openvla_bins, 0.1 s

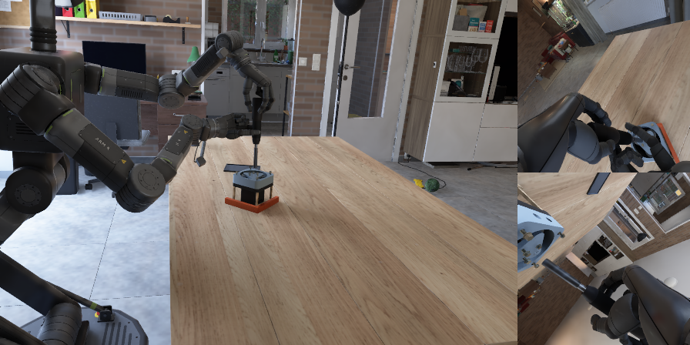R -7 -133 1364, 100 1 -4, 4 -21 98, 37, tips 15 21 124, 23 73 125, 6 72 125, -10 40 66, -21 39 59. L -6 -204 1341, -4 95 32, -95 -14 28, 24, tips 14 -25 124, 23 -60 124, 6 -67 125, -10 -43 56, -22 -42 50. Base. Camera 536, 5 -95 -31

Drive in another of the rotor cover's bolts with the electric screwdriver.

128 128 128 128 128 128 79 128 130 128 128 126 128 128 125 128 128 128 128 128 128 128 128 128 128 128 128 128 21 128 128 128 128 128 128 128 128 128 128 128 128 128 128 128 128 128 128
